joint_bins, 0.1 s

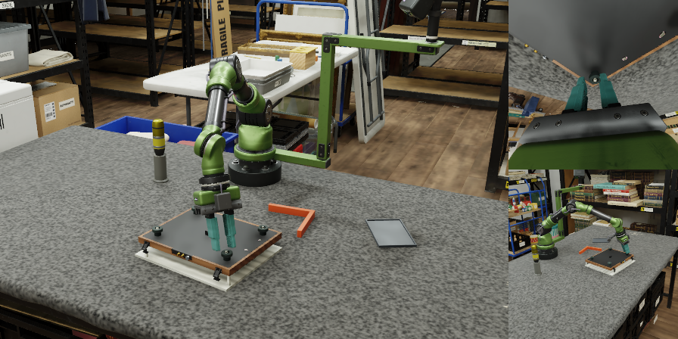R joints -7 50 16 66 -16 56 -50, 570 204 84, 22 26 -94, -78 63 0, 26. Camera 1615 794 731, -84 -41 -36, -44 90 1

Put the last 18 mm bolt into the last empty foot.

123 127 122 130 129 124 145 100
